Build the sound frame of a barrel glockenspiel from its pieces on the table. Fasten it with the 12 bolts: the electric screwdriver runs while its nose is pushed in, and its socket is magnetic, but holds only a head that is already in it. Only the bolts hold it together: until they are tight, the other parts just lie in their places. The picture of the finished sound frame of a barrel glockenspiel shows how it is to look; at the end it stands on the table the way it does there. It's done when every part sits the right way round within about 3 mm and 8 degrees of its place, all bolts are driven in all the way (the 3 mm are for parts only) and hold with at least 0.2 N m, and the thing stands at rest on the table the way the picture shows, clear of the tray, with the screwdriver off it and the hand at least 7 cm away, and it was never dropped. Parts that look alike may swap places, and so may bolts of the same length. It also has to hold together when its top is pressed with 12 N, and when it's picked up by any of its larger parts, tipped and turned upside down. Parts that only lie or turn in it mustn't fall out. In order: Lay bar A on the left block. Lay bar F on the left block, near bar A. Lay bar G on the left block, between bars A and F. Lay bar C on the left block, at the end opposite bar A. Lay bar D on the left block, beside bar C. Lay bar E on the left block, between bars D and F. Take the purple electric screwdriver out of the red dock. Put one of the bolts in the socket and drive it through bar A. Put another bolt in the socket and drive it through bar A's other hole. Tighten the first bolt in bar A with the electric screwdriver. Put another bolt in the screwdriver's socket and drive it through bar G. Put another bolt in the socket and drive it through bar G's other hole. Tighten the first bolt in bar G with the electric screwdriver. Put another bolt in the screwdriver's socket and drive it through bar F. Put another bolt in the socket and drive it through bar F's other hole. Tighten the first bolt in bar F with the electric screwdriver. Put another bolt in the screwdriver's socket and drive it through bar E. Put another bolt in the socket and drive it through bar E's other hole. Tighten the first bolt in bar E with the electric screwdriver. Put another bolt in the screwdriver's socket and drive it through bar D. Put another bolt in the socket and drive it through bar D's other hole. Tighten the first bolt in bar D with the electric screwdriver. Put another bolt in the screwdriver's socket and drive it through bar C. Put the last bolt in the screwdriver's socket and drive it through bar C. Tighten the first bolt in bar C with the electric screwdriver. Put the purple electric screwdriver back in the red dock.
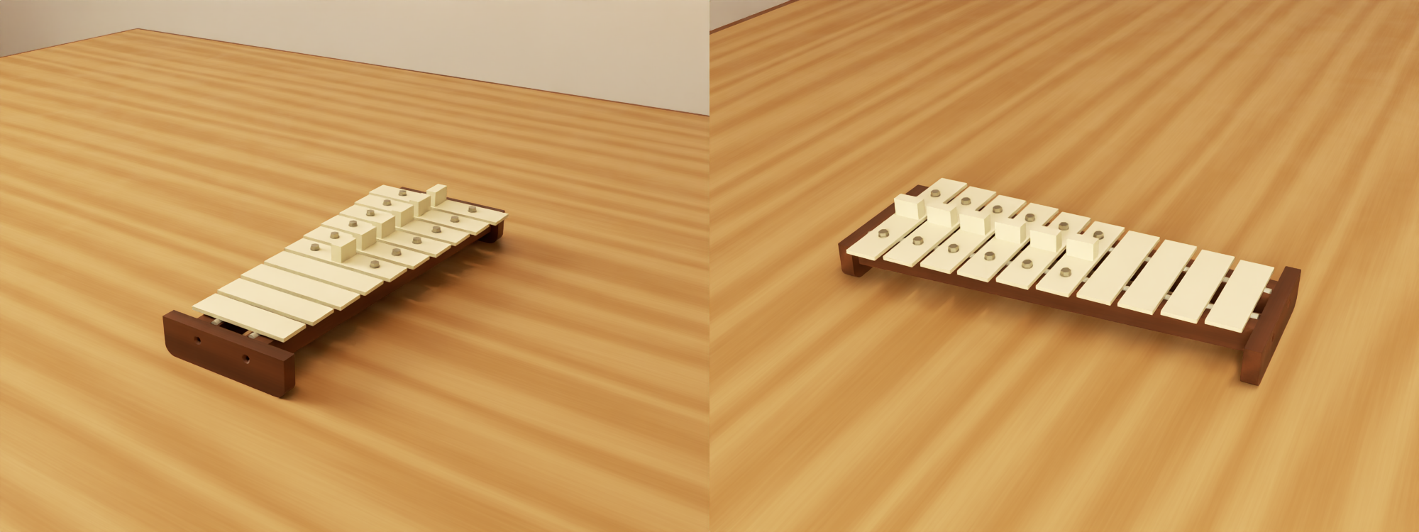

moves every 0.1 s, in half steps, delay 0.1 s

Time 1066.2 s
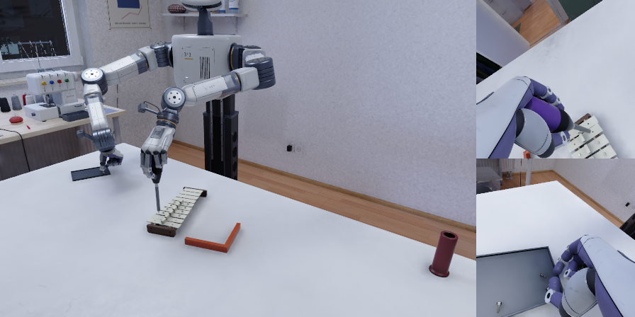C523 R361654590469595506518500598000t518536606i519557608m507543574r490540566l479539559e349568625 L438611489501600501538499593027t515477624i524435625m506435625r490456556l478458551e520546549

L499508502
L497508501
L498508499
L500506500
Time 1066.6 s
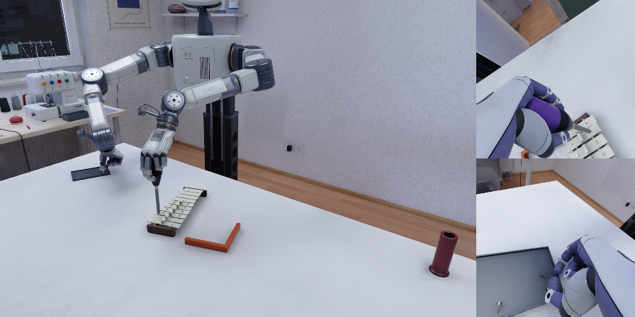C523 R361654590469595506518500598000t518536606i519557608m507543574r490540566l479539559e349568625 L438613489501600501538499593027t515477624i524435625m506435625r490456556l478458551e519548549

L502504501
L500502500
L500500500
L499498502
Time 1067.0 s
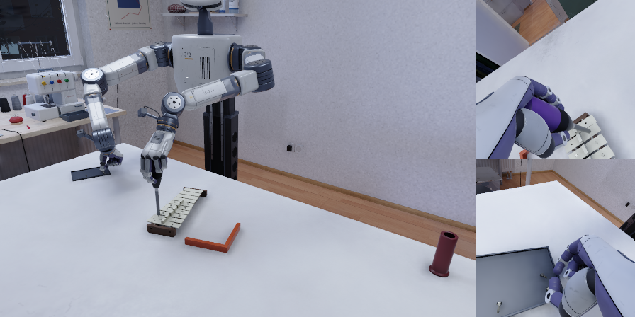C523 R361654590469595506518500598000t518536606i519557608m507543574r490540566l479539559e349568625 L438615489501600501538499593027t515477624i524435625m506435625r490456556l478458551e519548549

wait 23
L500500500
hold
L501498503
hold
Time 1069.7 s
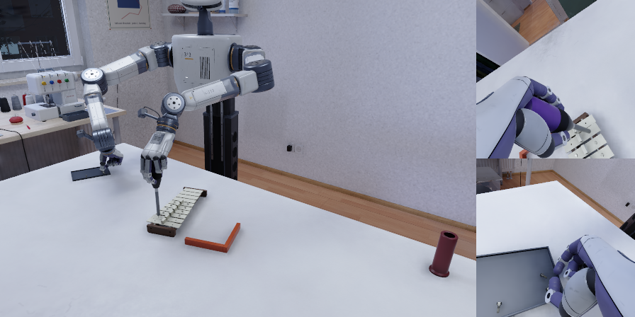C523 R361654590469595506518500598000t518536606i519557608m507543574r490540566l479539559e349568625 L438615489501600501538499593027t515477624i524435625m506435625r490456556l478458551e519548549

hold
L500498500
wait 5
L500496500
hold
L502496501
